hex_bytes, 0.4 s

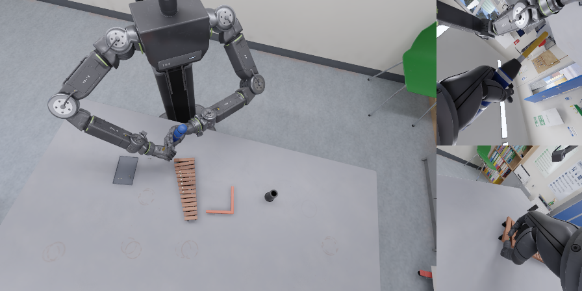R -190 1087 410, 22 97 -6, 97 -22 -2, 4, tips 15 28 90, 15 52 91, 5 36 62, -9 34 56, -18 33 50. L -137 815 341, -24 -4 -97, 94 24 -25, 0, tips 14 -48 101, 18 -60 104, 4 -34 102, -10 -49 102, -23 -47 91. Base. Camera 1137, 5 92 40, 100 -5 0

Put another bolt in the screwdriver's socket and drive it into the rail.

79C7A47FE8377EEB98F4080080080080080080080080080080080080080080080089981F8576DF9106BFFFF8008008008008008008007FF80C800800800800800800800800800
